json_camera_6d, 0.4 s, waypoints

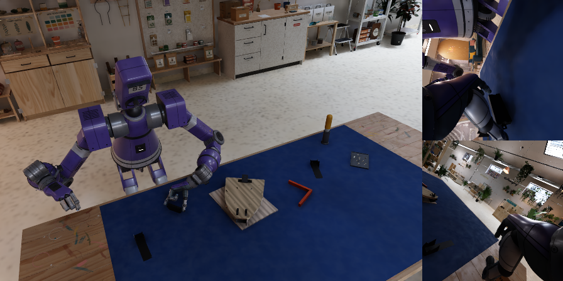R -529 275 1175, 39 88 27, 72 -10 -69, 29, tips 16 16 107, 16 77 108, 6 43 74, -10 40 66. L -182 325 1492, -29 94 -17, 90 20 -39, 64, tips 15 7 124, 15 -100 125, 6 -43 74, -10 -40 66. Base. Camera 1104, -5 -84 -54
{"right": {"position": [-0.529, 0.275, 1.175], "rotation": [0.579, -0.462, 0.672, 0.718, -0.102, -0.688], "gripper": 0.029, "thumb": [0.016, 0.016, 0.107], "index": [0.016, 0.077, 0.108], "middle": [0.006, 0.043, 0.074], "ring": [-0.010, 0.040, 0.066]}, "left": {"position": [-0.182, 0.325, 1.492], "rotation": [0.338, 0.264, 0.903, 0.896, 0.201, -0.395], "gripper": 0.064, "thumb": [0.015, 0.007, 0.124], "index": [0.015, -0.100, 0.125], "middle": [0.006, -0.043, 0.074], "ring": [-0.010, -0.040, 0.066]}, "base": [0.000, 0.000, 0.000]}

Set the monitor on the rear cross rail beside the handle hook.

{"right": {"position": [-0.529, 0.275, 1.175], "rotation": [0.579, -0.462, 0.672, 0.718, -0.102, -0.688], "gripper": 0.029, "thumb": [0.016, 0.016, 0.107], "index": [0.016, 0.077, 0.108], "middle": [0.006, 0.044, 0.073], "ring": [-0.010, 0.040, 0.066]}, "left": {"position": [-0.182, 0.325, 1.492], "rotation": [0.338, 0.264, 0.903, 0.896, 0.201, -0.395], "gripper": 0.051, "thumb": [0.015, -0.002, 0.124], "index": [0.015, -0.090, 0.125], "middle": [0.006, -0.044, 0.074], "ring": [-0.010, -0.040, 0.066]}, "base": [0.000, 0.000, 0.000]}
